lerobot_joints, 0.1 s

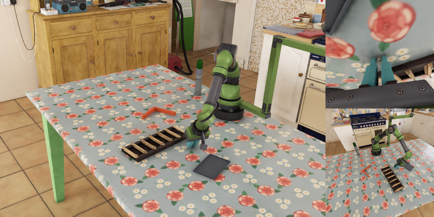R joints -36 47 -6 88 -41 81 123, 380 152 18, -13 -49 -86, 97 -25 0, 13. Camera 1245 1129 814, -53 -73 -43, -82 58 2
{"j1.pos": -36.4, "j2.pos": 47.1, "j3.pos": -5.6, "j4.pos": 88.4, "j5.pos": -40.7, "j6.pos": 80.6, "j7.pos": 123.3, "grip.pos": 14}

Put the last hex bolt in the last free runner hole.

{"j1.pos": -38.1, "j2.pos": 49.1, "j3.pos": -6.8, "j4.pos": 85.8, "j5.pos": -43.0, "j6.pos": 85.2, "j7.pos": 122.1, "grip.pos": 14}
